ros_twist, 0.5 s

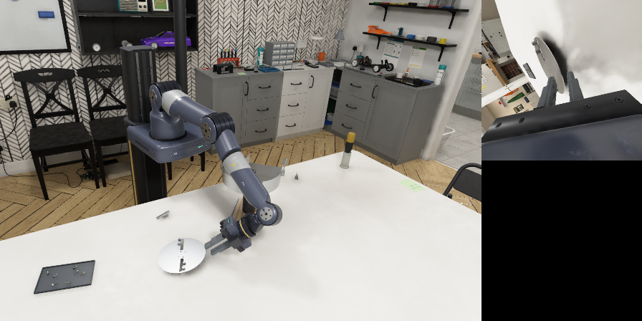R 595 -166 36, -48 -63 -60, 36 48 -80, 22. Base. Camera 1225 -650 776, -65 61 -46, 66 75 5

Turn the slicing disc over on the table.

twist: {linear: {x: -0.016, y: -0.021, z: -0.010}, angular: {x: 0.00, y: 0.00, z: 0.00}}
gripper: {position: 0.022}
cmd_vel: {linear: {x: 0.000, y: 0.000}, angular: {z: 0.000}}
